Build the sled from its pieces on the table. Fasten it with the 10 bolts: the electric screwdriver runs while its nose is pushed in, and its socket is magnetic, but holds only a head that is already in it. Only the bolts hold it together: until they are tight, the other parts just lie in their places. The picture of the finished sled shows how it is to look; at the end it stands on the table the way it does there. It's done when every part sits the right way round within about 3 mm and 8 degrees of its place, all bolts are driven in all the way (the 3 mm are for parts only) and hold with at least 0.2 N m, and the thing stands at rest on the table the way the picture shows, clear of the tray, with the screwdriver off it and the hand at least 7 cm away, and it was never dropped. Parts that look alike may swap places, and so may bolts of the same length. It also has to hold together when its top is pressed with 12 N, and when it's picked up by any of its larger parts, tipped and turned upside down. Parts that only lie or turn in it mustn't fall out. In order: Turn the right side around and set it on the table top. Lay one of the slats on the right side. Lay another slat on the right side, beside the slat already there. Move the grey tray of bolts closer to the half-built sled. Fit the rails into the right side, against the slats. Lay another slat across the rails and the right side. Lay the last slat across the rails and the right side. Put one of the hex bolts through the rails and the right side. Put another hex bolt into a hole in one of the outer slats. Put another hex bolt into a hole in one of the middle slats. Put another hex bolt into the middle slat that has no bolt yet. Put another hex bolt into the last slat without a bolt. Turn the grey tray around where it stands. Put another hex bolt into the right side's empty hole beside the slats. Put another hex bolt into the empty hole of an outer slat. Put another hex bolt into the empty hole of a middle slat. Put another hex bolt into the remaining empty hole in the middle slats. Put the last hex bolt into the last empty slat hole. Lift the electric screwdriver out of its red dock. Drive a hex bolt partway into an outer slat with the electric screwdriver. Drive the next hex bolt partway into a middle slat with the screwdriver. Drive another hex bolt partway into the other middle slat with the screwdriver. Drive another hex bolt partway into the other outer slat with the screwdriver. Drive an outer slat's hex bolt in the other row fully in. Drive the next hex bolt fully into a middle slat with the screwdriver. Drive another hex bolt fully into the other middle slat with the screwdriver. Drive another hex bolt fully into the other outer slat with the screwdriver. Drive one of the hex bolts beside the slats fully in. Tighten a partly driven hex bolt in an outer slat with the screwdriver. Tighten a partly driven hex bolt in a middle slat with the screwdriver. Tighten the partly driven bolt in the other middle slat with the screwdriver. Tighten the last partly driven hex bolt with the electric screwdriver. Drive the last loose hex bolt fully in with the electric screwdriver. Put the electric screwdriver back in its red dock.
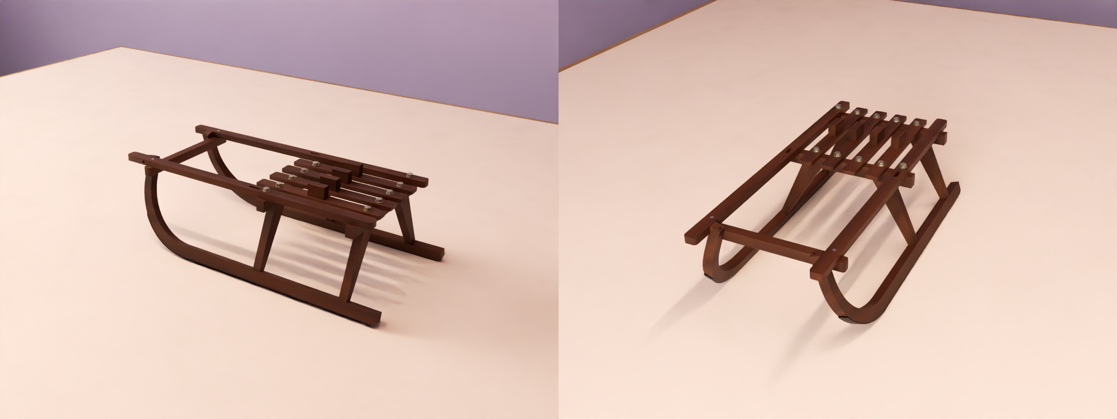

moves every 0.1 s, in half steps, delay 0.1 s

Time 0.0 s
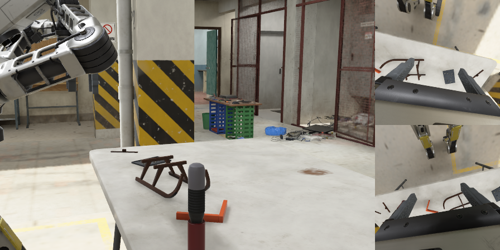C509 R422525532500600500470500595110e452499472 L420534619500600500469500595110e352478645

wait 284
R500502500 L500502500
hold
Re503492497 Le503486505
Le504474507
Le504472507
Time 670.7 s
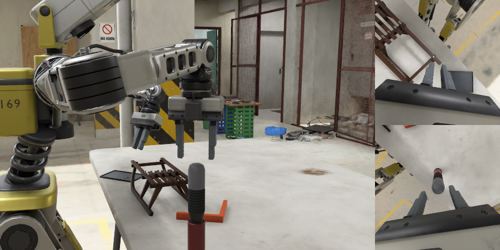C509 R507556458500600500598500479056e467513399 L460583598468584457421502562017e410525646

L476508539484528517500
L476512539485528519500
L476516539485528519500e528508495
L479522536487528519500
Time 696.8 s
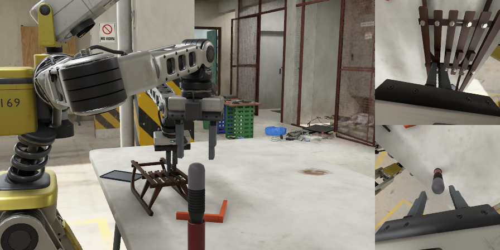C509 R507556458500600500598500479056e467513399 L492592561497597526401501486006e466520610

hold
hold
hold
hold
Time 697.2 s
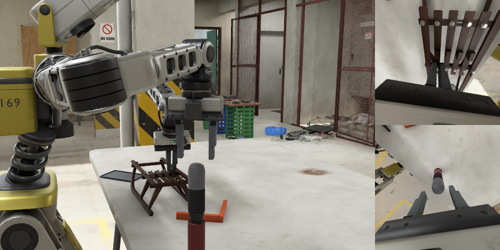C509 R507556458500600500598500479056e467513399 L492592561497597526401501486006e466520610

hold
hold
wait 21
L502500500500500500505
hold
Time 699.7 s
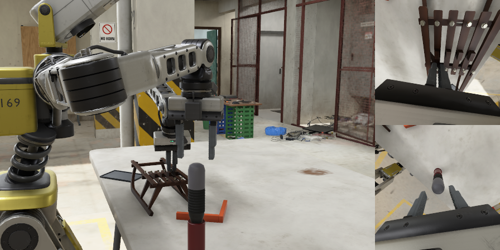C509 R507556458500600500598500479056e467513399 L492592561497597526401501486009e466520610

hold
hold
hold
hold
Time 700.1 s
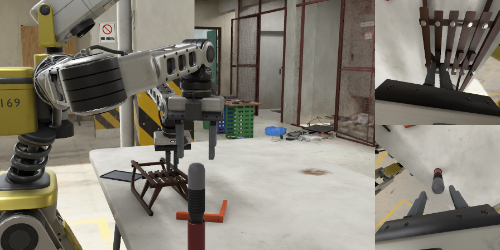C509 R507556458500600500598500479056e467513399 L492592561497597526401501486011e466520610

hold
hold
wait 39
R500502500
R500516500
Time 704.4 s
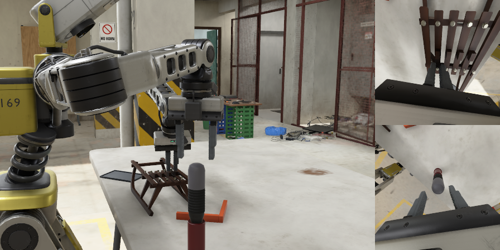C509 R508556458500600500598500479056e467513399 L492592561497597526401501486011e466520610

R500536498
R500556498
R498568500
R498564500
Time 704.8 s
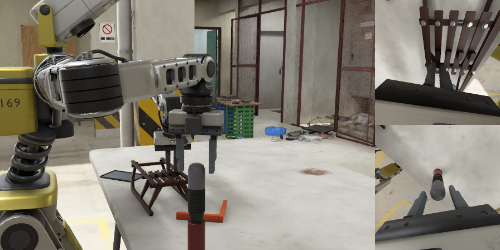C509 R507566458499600500598500479056e466515399 L492592561498597526401501486011e466520610

R500554500
R500540500
R500526500
R500512500
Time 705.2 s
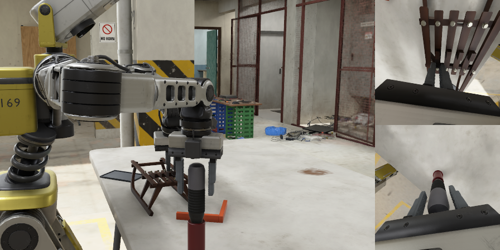C509 R507577458500600500598500479056e466516399 L492592561498597526401501486011e466520610

hold
hold
R500498500500500500460
R500498500500500500460
R500500500500500500460
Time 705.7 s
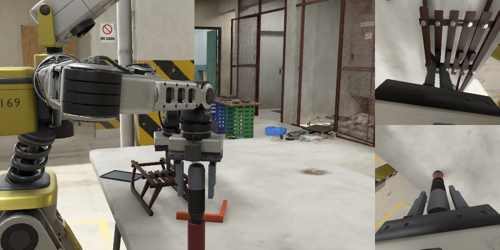C509 R507578457500600500598500479055e466516399 L492592561498597526401501486011e466520610

R498502501500500500490
R498502501500500500490
R498502500501500502490
hold
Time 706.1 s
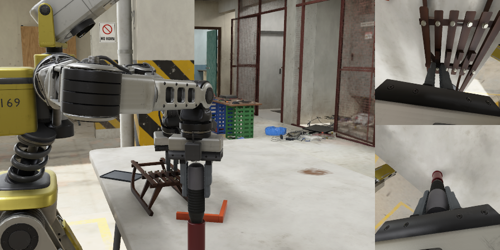C509 R508577457501600499598499479038e466516399 L492592561498597526401501486011e466520610

hold
hold
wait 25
R498500501 L498498500
R498488501 L498488500
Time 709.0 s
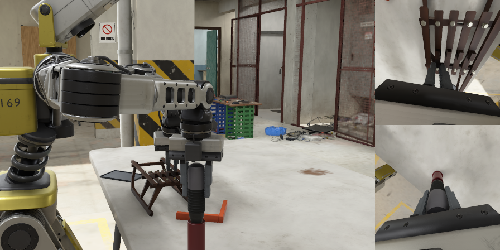C509 R508577457500600500598500479038e466516399 L492592561497597526401501486011e466520610

R498472501 L500474500498500500500
R500450500 L500468502490500498500
R502438500 L498474501478498497514
R501436502 L493484502468494494500
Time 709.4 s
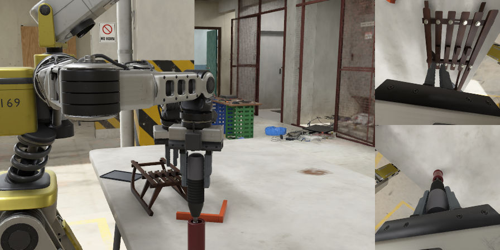C509 R507570457499600500598501479038e466516399 L492587561499598520401502485011e464517613

R500438502 L491488504467494494525
R500436500 L491492504466496496500
R500436500 L489494503466496496515
R501434506498492500500 L489496503467494494500
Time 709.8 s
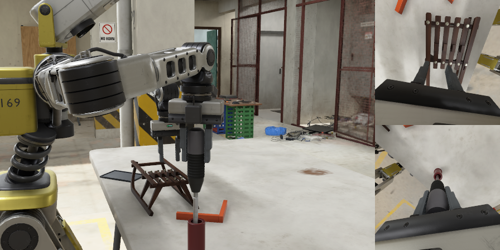C509 R507556458499600500598501479038e467514399 L490585561502600495402501481054e455519625

R498430516498480500500 L489496503467494494515
R498438534500472500500e530464520 L488498505467496494500
R497452555500468500500 L490498506467496494515
R496468567500464498500 L489496503467494494500
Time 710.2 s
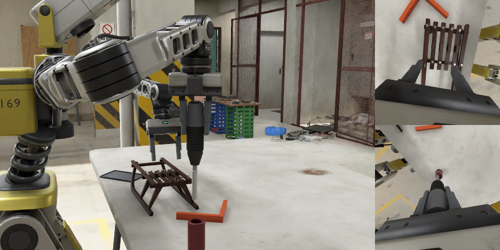C509 R507543463500600500600500495038e472509402 L488584562508595470403501477084e442524635

R495484571500464500500 L488496505467494492517
R495492569500464500500 L488498505467496492500
R496492565502464500500 L488498505467496492500
R497494563502464500500 L488496505467494492500e440508518
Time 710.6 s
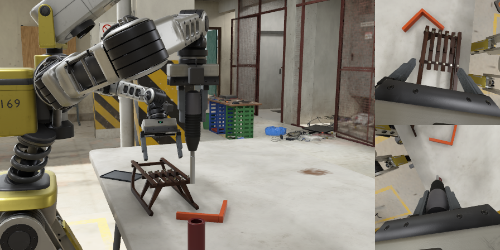C509 R506540478500600499597500523038e482500411 L485583563515584447404500473103e427528642

R497494561500464500500 L488498505467494490500
R495496561500464500500 L488500505467496490500
R496496559500464500500 L488502505467496490500
R496496557502464499500e528478544 L492506506469496490500
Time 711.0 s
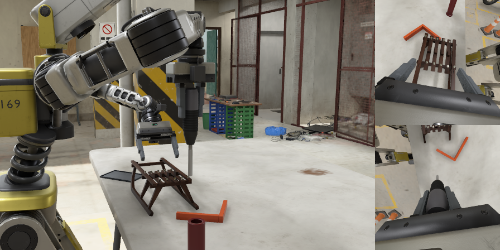C509 R505539492500600499587501549038e490495421 L483583565523567429405500469103e414530645

R496496557502464499500 L495512505473496491500
R496494557500464500500 L500516502483496494500
R496494557500464500500 L500520500
R496492557500466500500 L500514500
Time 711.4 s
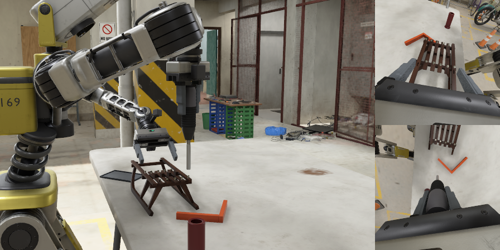C509 R504538505500600500570500571038e497491432 L482586565529553420406500466103e407534645

R494494558500466500500 L498506500
R495494563500464500500
R497496563502464500500e514490559
R497498563502464500500
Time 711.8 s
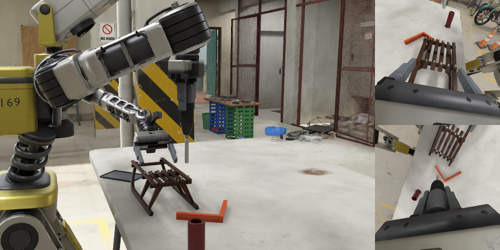C509 R503537518500600500548500588038e502490445 L482587565529553420406500466103e407535645

R496498565500464498500
R495506569500464498500
R495518569500464500500
R497532553500468500500
